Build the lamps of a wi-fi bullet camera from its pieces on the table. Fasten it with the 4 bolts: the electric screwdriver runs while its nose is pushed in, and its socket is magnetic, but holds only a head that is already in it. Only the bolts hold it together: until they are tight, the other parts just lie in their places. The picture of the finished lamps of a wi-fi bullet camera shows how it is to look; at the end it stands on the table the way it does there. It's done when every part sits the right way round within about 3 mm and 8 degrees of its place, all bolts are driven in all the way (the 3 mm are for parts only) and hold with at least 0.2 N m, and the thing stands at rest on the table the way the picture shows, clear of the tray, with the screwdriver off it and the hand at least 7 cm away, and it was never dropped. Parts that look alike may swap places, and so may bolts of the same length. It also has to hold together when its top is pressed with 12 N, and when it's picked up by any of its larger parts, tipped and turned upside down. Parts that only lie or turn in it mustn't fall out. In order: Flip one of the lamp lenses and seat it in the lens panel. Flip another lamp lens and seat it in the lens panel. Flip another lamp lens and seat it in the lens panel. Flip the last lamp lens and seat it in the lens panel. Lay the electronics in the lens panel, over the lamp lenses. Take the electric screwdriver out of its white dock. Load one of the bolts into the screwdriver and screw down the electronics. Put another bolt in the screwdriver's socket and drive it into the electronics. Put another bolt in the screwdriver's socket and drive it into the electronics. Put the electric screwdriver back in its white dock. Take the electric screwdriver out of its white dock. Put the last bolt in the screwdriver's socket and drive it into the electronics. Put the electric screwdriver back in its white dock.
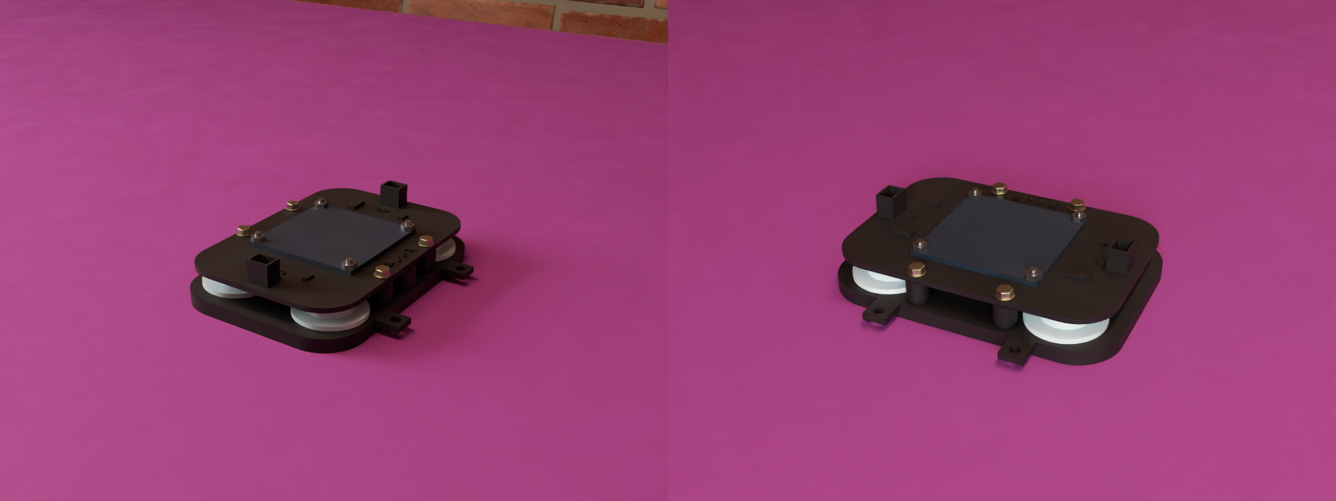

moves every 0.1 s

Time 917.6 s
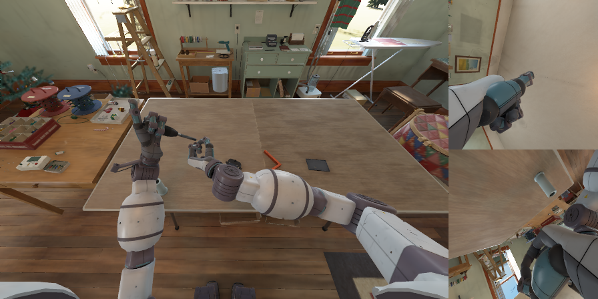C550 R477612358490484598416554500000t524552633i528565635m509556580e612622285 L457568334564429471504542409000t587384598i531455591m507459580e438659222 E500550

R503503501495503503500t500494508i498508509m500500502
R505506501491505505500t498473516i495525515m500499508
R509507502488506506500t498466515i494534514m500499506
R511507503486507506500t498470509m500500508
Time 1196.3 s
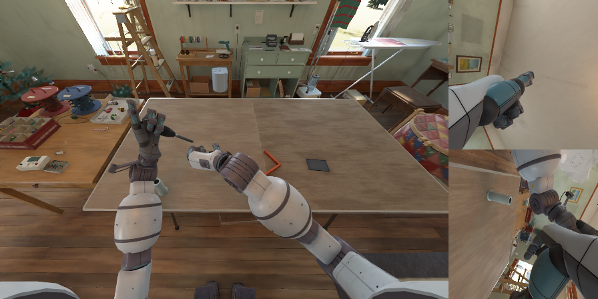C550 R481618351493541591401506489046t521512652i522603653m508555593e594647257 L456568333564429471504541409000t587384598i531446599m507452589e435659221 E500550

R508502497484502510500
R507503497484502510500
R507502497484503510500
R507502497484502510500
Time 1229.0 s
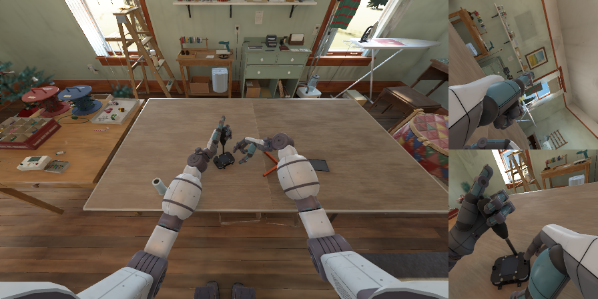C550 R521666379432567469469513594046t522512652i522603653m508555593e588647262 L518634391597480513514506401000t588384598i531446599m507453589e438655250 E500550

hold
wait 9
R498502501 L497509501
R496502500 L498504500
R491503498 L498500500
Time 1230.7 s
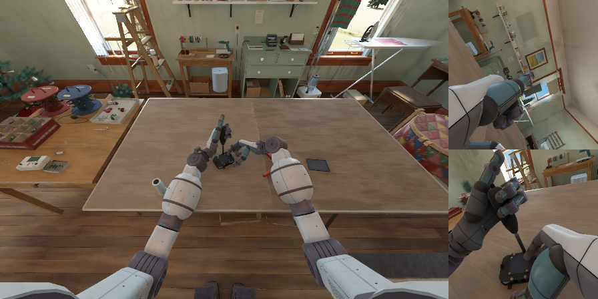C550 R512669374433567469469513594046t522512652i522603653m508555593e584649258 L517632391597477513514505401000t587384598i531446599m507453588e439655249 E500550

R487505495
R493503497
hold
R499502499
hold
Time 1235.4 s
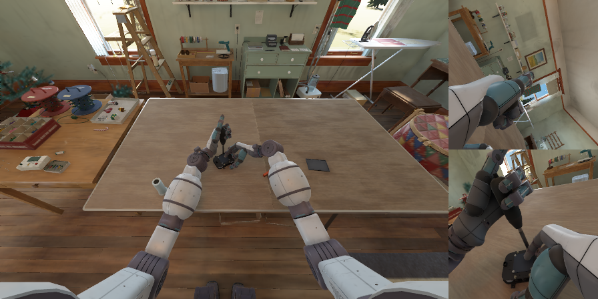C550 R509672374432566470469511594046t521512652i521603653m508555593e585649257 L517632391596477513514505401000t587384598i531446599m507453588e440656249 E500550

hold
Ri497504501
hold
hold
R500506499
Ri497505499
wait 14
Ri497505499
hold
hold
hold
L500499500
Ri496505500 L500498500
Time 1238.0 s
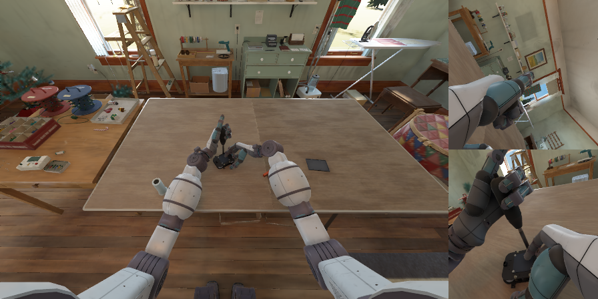C550 R509672374432566470469511594046t520512652i521603653m508555593e585649257 L517632391596476513514505401000t587384598i531446599m507453588e440656249 E500550

L500495501
L500492501
Ri497505500 L500489501e487497504
L500483500e483496506
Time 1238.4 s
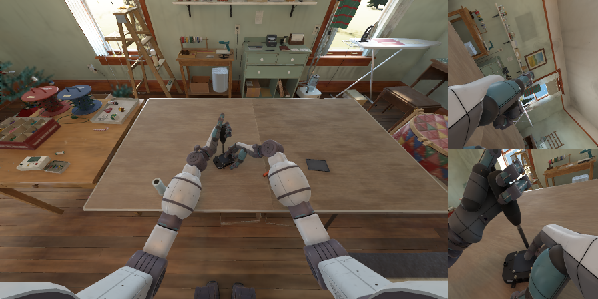C550 R509672374432566470469511594047t521512652i521604653m508555593e585649257 L517629391596477513514505401000t587384598i531446599m507453587e437655250 E500550

L499476500e479495507
R500505500i497505500 L496474496e473495506
R501503500 L490475492e468494503
R502498500 L481481486500501501500e464494495
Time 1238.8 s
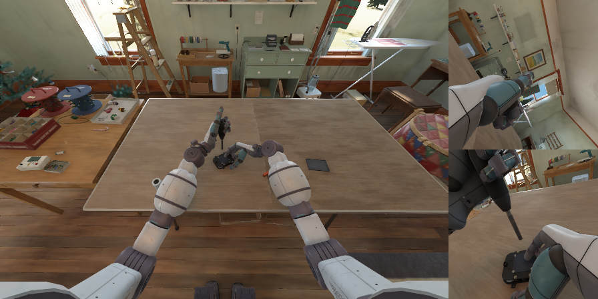C550 R509672374432566470469511594047t520512652i521603653m508555593e585649257 L515618389596477513514505401000t587384598i531446599m507453587e427653252 E500550

R504492501 L471486480500502501500e465495486
R508486504 L465492475e466497478
R513482506i501497500 L462493471501503500500e469497473
R520483507500500500500i501495500 L461494469e471496470
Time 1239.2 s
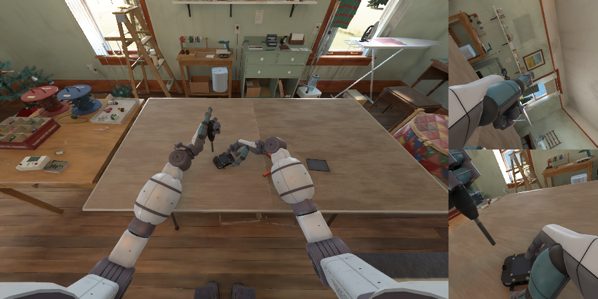C550 R513667375432567469469513594049t520512652i520608653m508555593e588648259 L501613378597477511512505401000t587384598i531446599m507453587e412651243 E500550

R525482507501499500500 L461493468500503500500
R527479505504497500500t499500500i501498500 L461495468500503500500
R527472502507495499500 L460494468500503500500e477494466
R528465498510492499500 L460493468500503500500m500499494e477492466
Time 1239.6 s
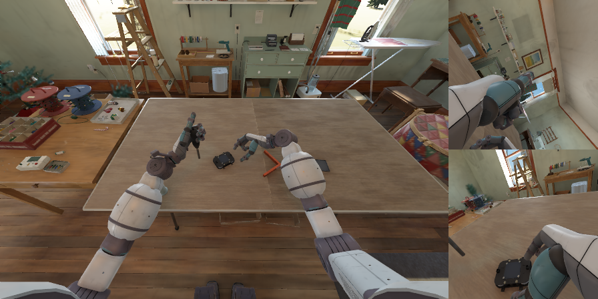C550 R524657377434569471466507594046t520512652i521603653m508555593e595645261 L484611365597477508509504401000t587384598i531446599m507453587e400649228 E500550

R528459496512490499500 L460489469501503500500e477490468
R528458496513490499500 L461488470501503500500
R528459496513490499500 L461487470500503500500e479488470
R527459494513490499500 L460485471500503500500e479487471
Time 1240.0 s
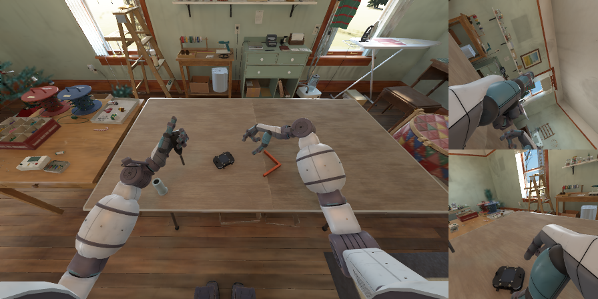C550 R536640376439576476453490588046t519512652i521603653m508555593e605640263 L467606352597477505506504400000t587384598i531446599m507454587e390644214 E500550

R525458493513489499500 L460485472501503500500e481486472
R525458493513489499500 L459485471501503500500
R526457493513489499500 L458486471
R527458493513490499500 L461490472500503500500e489488472
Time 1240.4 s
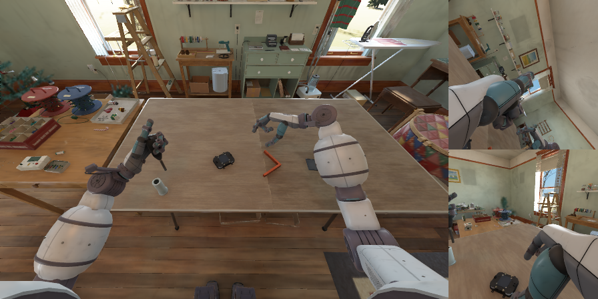C550 R547622373444581483440474576046t519512652i521603653m508555593e614634265 L450600339597478502503505400000t587384598i531447599m507454587e383638201 E500550

R527457494513490499500 L467495476e493491477
R526458494513489499500 L477502483501502500500e499496483
R527458495513489499500 L486509490
R526458496512490499500 L494514495
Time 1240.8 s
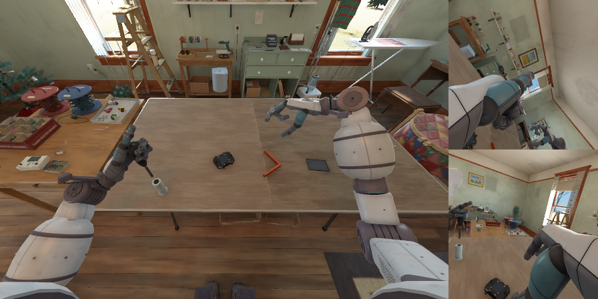C550 R559603371448585493429461559046t519512652i521603653m508555593e621627268 L440600331597477500501505400000t587384598i531447599m507454587e382635193 E500550

R524460496511490499500 L499514499
R520467497510492499500e507486513 L500509500500501500500e503502501
R516476499507494499500
R509487500503496500500 L500501500
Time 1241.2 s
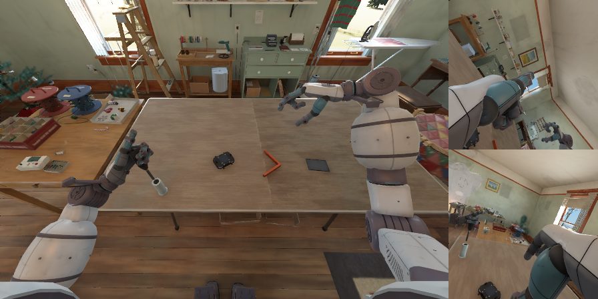C550 R568589370450586500422455544046t519512652i521603653m508555593e625621273 L439604331597476499500505400000t587384598i531447599m507454587e384637192 E500550

R504493500501498500500
hold
hold
R500500499
hold
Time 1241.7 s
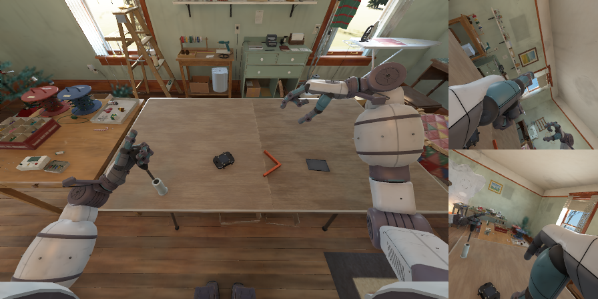C550 R569587370450587500422455543046t519512652i521603653m508555593e626620274 L439604331597477499500505400000t587384598i531447599m507454587e384637193 E500550

hold
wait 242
L500500500
L501503500501500501500
L502506500
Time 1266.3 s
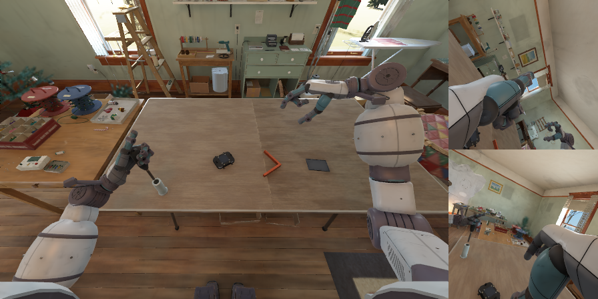C550 R569587370450586500422455543046t519512652i521603653m508555593e626620274 L440605331597477499500505400000t587384598i531447599m507454587e385637193 E500550

L503510499
L503515499e507504498
L502520499501500501500e509505498
L501523500
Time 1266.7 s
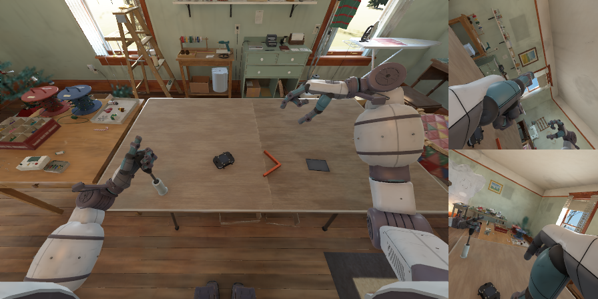C550 R569587370450587500422455543046t519512652i521603653m508555593e626620274 L440612331597477499501506400000t587384598i531447599m507454587e388639192 E500550

L500525500
L499527500e508505500
L499526500
L500523500
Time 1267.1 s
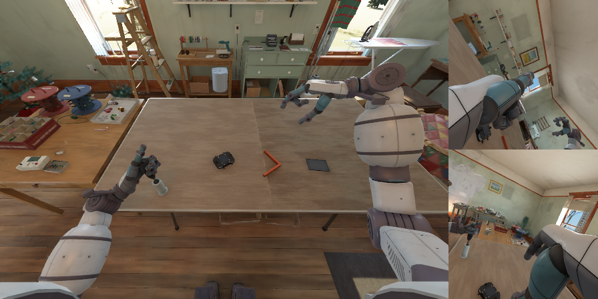C550 R569587370450586500422455543046t519512652i521603653m508555593e626620274 L440624330597477499500506400000t587384598i531447599m507454587e393642192 E500550

L501518499
L501515499
L500512499
L500507500
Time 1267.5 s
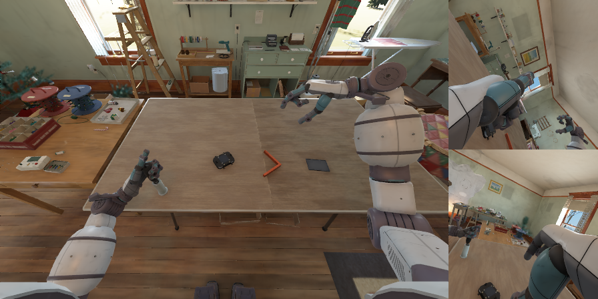C550 R569587370450586500422455543046t519512652i521603653m508555593e626620274 L440630330597477499500506400000t587384598i531447599m507454587e396644192 E500550

hold
L500500500
L500500500
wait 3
L500500500
L501502499
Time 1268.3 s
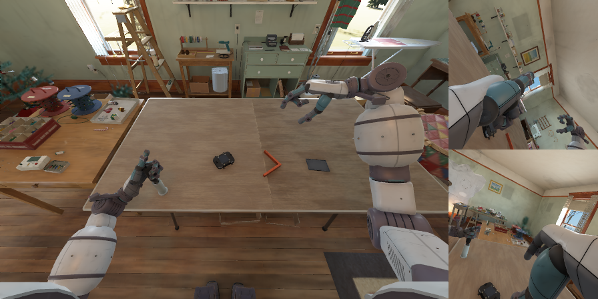C550 R569587370450586500422455543046t519512652i521603653m508555593e626620274 L440631330597477499500506400000t587384598i531447599m507454587e396644192 E500550

L501504499
L500504500
L499504500
L500504500e499499500
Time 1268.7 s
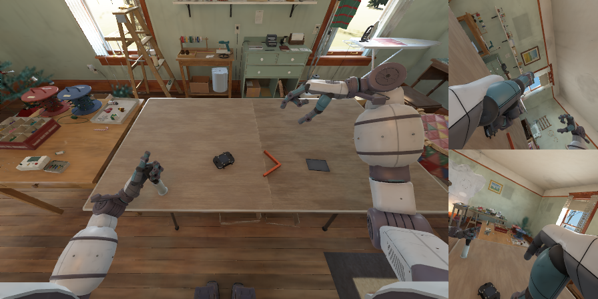C550 R569587370450586500422455543046t519512652i521603653m508555593e626620274 L440632330597477499500506400000t587384598i531447599m507454587e397644192 E500550

L500505500
L500505500
L500504500
L501502500
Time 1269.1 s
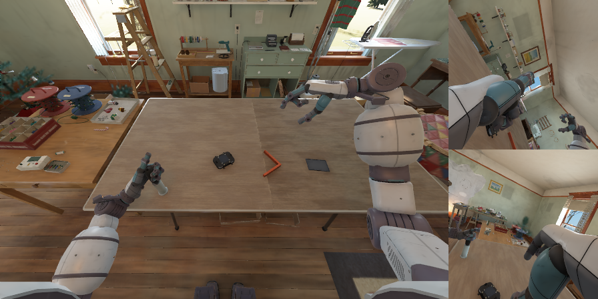C550 R569588370450586500422455543046t519512652i521603653m508555593e626620274 L440635330597477499500506400000t587384598i531447599m507454587e398644193 E500550

L501502500
L500503500
hold
L500499500
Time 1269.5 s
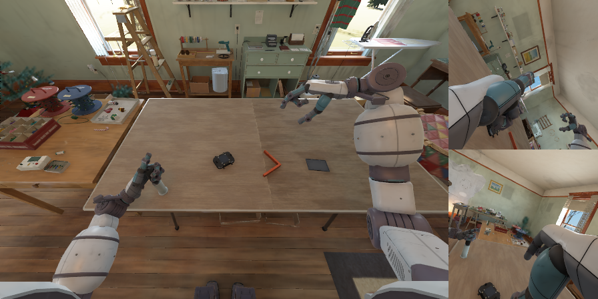C550 R569587370450586500422455543046t519512652i521603653m508555593e625620274 L440636331598478499500507400000t587384598i531447599m507454587e397644193 E500550

hold
hold
hold
hold
hold
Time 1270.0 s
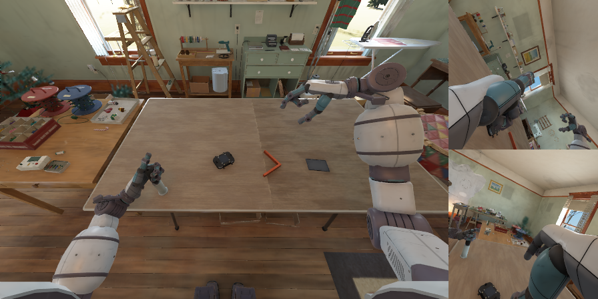C550 R569587370450586500422455543046t519512652i521603653m508555593e626620274 L440635330597477499500506400000t587384598i531447599m507454587e398645193 E500550

L501500500500500499500
Li500496503m501496507
Li501480520m500478533
Li502460529m500453547
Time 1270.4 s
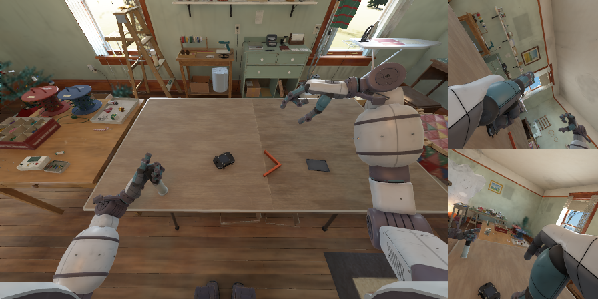C550 R569587370450587500422455543046t519512652i521603653m508555593e626620274 L440635331597477499500506400000t586383599i531441606m508449599e398645193 E500550

Li502460523m499451537
Li501475510m500467516
Li500489502m500485504
Lm500492501
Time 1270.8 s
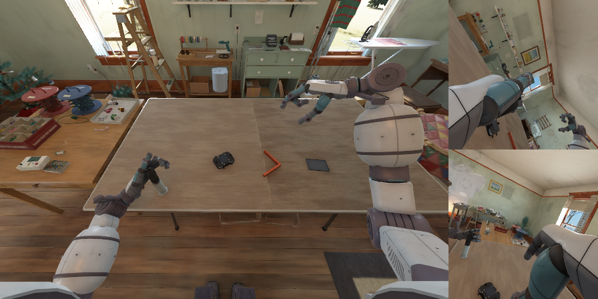C550 R569587370450586500422455543046t519512652i521603653m508555593e626620274 L440635331597477499500506400000t584382599i533402630m507400637e398645193 E500550

hold
hold
hold
Lt499500499
hold
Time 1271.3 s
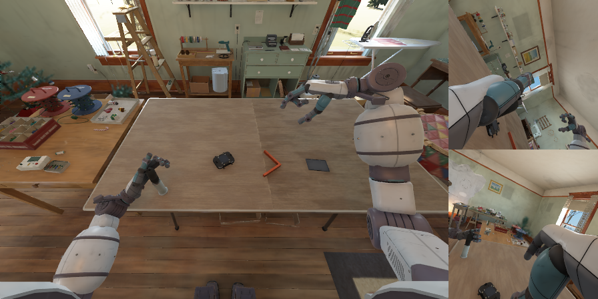C550 R569587370450586500422455543046t519512652i521603653m508555593e626620274 L440635331597477499500506400000t583382598i533400630m507395637e398645193 E500550

hold
Lt501500500
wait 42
L500501500
L498500501
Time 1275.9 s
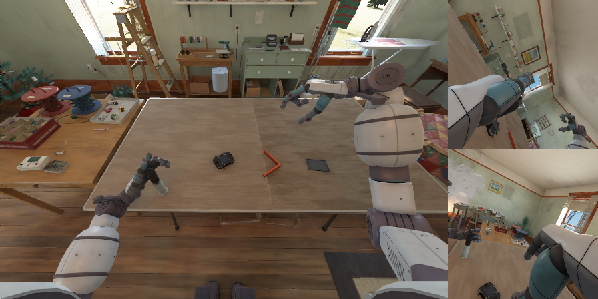C550 R569587370450586500422455543046t519512652i521603653m508555593e626620274 L440635331597477499500506400000t584382598i533400630m507395637e398645193 E500550

L495499503
L492499505
L488500506
L483501506
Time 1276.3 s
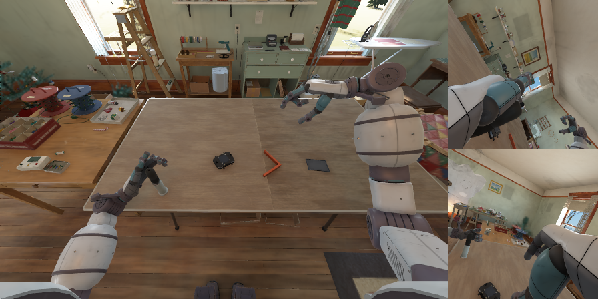C550 R569587370450586500422455543046t519512652i521603653m508555593e626620274 L436635333597477499500506400000t584382598i533400630m507395637e397645195 E500550

L478500506
L474499505
L471498505
L468499504499500500500
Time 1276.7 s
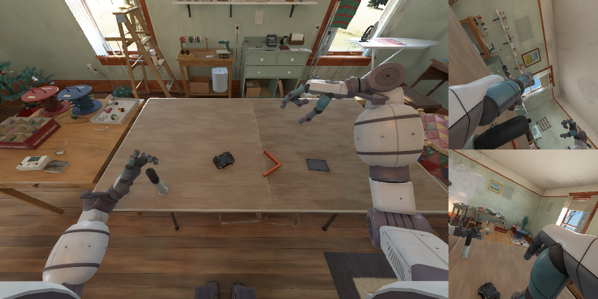C550 R569587370450586500422455543046t519512652i521603653m508555593e626620274 L424635335597477499500506400000t583382598i533400630m507395637e393643198 E500550

L466500503e484493507
L466500502
L465497501
L469490500
